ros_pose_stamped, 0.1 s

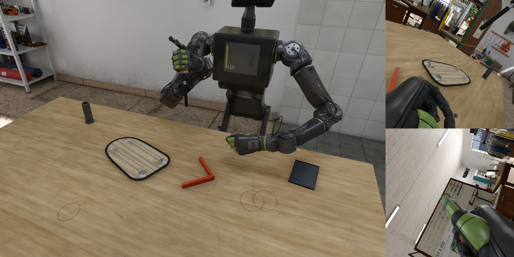R 504 -110 460, 76 45 46, 46 -88 10, 0, tips 66 95 80, 21 32 67, 6 29 60, -11 27 59, -29 44 74. L 435 59 112, -56 -74 -36, -78 62 -7, 0, tips 18 -40 105, 19 -53 107, 7 -44 66, -10 -41 59, -22 -41 54. Base. Camera 1330 255 728, -78 -32 -54, -38 93 0
right_pose: {position: {x: 0.5043, y: -0.1098, z: 0.4604}, orientation: {x: -0.491, y: -0.165, z: -0.837, w: 0.176}}
right_gripper: {position: 0.0000}
right_thumb: {thumb_x: 0.0657, thumb_y: 0.0951, thumb_z: 0.0795}
right_index: {index_x: 0.0214, index_y: 0.0323, index_z: 0.0666}
right_middle: {middle_x: 0.0056, middle_y: 0.0290, middle_z: 0.0597}
right_ring: {ring_x: -0.0109, ring_y: 0.0266, ring_z: 0.0587}
right_little: {little_x: -0.0286, little_y: 0.0438, little_z: 0.0735}
left_pose: {position: {x: 0.4353, y: 0.0589, z: 0.1121}, orientation: {x: 0.340, y: -0.750, z: 0.270, w: 0.499}}
left_gripper: {position: 0.0000}
left_thumb: {thumb_x: 0.0179, thumb_y: -0.0405, thumb_z: 0.1055}
left_index: {index_x: 0.0190, index_y: -0.0535, index_z: 0.1070}
left_middle: {middle_x: 0.0066, middle_y: -0.0439, middle_z: 0.0665}
left_ring: {ring_x: -0.0098, ring_y: -0.0415, ring_z: 0.0591}
left_little: {little_x: -0.0217, little_y: -0.0408, little_z: 0.0536}
base: {forward: 0.0000, left: 0.0000, turn_left: 0.000}

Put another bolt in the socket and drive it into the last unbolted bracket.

right_pose: {position: {x: 0.4771, y: -0.0676, z: 0.4551}, orientation: {x: -0.481, y: -0.188, z: -0.834, w: 0.192}}
right_thumb: {thumb_x: 0.0641, thumb_y: 0.0954, thumb_z: 0.0806}
right_index: {index_x: 0.0215, index_y: 0.0335, index_z: 0.0631}
right_middle: {middle_x: 0.0054, middle_y: 0.0325, middle_z: 0.0584}
right_ring: {ring_x: -0.0116, ring_y: 0.0295, ring_z: 0.0551}
right_little: {little_x: -0.0287, little_y: 0.0439, little_z: 0.0723}
left_pose: {position: {x: 0.4353, y: 0.0590, z: 0.1122}, orientation: {x: 0.340, y: -0.750, z: 0.270, w: 0.499}}
left_thumb: {thumb_x: 0.0177, thumb_y: -0.0423, thumb_z: 0.1043}
left_index: {index_x: 0.0191, index_y: -0.0522, index_z: 0.1065}
left_middle: {middle_x: 0.0066, middle_y: -0.0445, middle_z: 0.0665}
left_ring: {ring_x: -0.0099, ring_y: -0.0414, ring_z: 0.0590}
left_little: {little_x: -0.0210, little_y: -0.0408, little_z: 0.0531}
base: {forward: 0.0001, left: 0.0001, turn_left: 0.000}
